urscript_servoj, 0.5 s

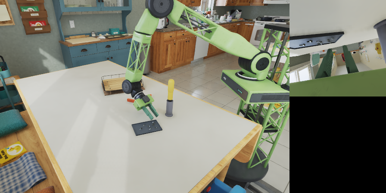R joints -6 59 107 51 67 12, 691 242 41, -55 66 -52, -77 -64 -1, 30. Torso joints 670. Base. Camera 773 1049 600, -3 -88 -47, -100 3 -1
servoj([-0.1059, 1.0348, 1.8730, 0.8986, 1.1692, 0.2071])
rq_move(182)
set_torso([0.670])
set_base([0.000, 0.000, 0.0000])

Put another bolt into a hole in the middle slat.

servoj([-0.1099, 1.0568, 1.8705, 0.9100, 1.1617, 0.1981])
